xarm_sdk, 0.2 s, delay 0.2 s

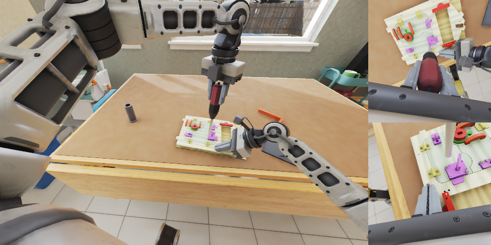R 459 -3 39, 0 71 -70, 100 0 0, 2. L 503 49 240, 1 -1 -100, -42 -91 0, 34. Base. Head 20 42. Camera 119 28 459, 70 25 -67, 34 -94 0
right.set_servo_cartesian([458.5, -2.6, 38.7, 179.9, -45.3, 90.0])
right.set_gripper_position(14)
left.set_servo_cartesian([503.0, 48.7, 240.0, 179.7, -0.7, -25.0])
left.set_gripper_position(264)
base.move(0.0, 0.0, 0.0)
head.move(19.6, 41.9)

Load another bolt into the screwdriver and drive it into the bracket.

right.set_servo_cartesian([470.7, -3.4, 99.7, 179.9, -45.2, 90.0])
right.set_gripper_position(0)
left.set_servo_cartesian([502.9, 48.7, 240.8, 179.8, -0.8, -25.0])
left.set_gripper_position(3)
base.move(0.0, 0.1, 0.0)
